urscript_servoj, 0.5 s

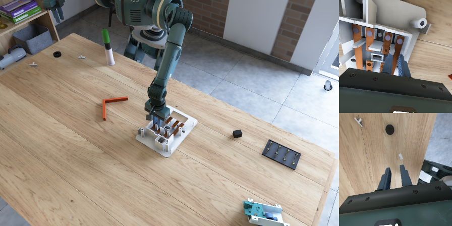R joints 116 76 -91 124 -70 106 127, 329 -310 267, -1 1 -100, -97 -26 0, 24. L joints -56 141 1 83 -30 41 -9, 468 443 40, 0 -5 -100, 0 -100 5, 15. Torso joints 331. Base. Camera 1104 957 1027, -55 -38 -75, -57 82 0
servoj([2.0172, 1.3198, -1.5872, 2.1726, -1.2296, 1.8452, 2.2139]) # right
rq_move(199) # right
servoj([-0.9760, 2.4683, 0.0222, 1.4472, -0.5243, 0.7103, -0.1552]) # left
rq_move(220) # left
set_torso([0.331])
set_base([0.000, 0.000, 0.0000])

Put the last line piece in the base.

servoj([2.0198, 1.3178, -1.5854, 2.1703, -1.2261, 1.8485, 2.2149]) # right
servoj([-1.0021, 2.4694, 0.0549, 1.4644, -0.6459, 0.6867, -0.0410]) # left
rq_move(255) # left
set_torso([0.329])
set_base([0.000, 0.000, 0.0001])
